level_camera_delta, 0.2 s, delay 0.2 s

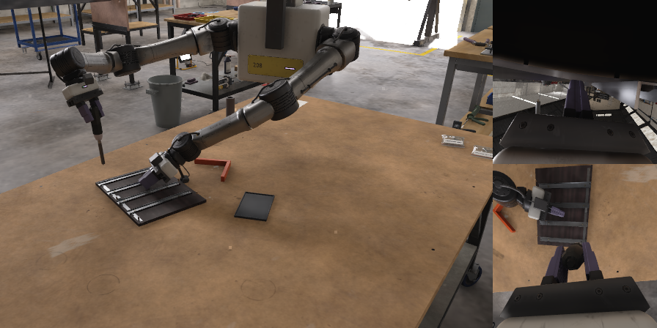R -450 461 1288, 40 88 -24, -63 7 -78, 27. L -308 674 1267, -74 59 -33, 40 -1 -92, 0. Base. Camera 705, 1 43 90, 100 -2 0

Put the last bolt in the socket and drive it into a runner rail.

R504496505499500501473 L505516504501500498500 B500500500
